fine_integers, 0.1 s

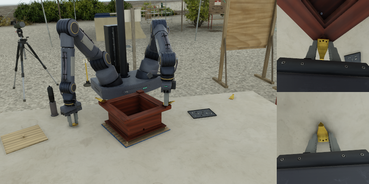R 255 -460 12, 0 0 -100, 37 -93 0, 28. L 570 -33 166, -1 -1 -100, -77 64 0, 28. Base. Camera 1470 -656 659, -83 42 -37, 47 88 -3
25456,-46007,1206,-30813,-5996,-3,2826,57050,-3295,16615,13293,-28337,50,2838,0,0,0

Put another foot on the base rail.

25460,-46041,1121,-30818,-5995,-1,0,57050,-3294,16376,13288,-28343,51,0,0,-1,-1
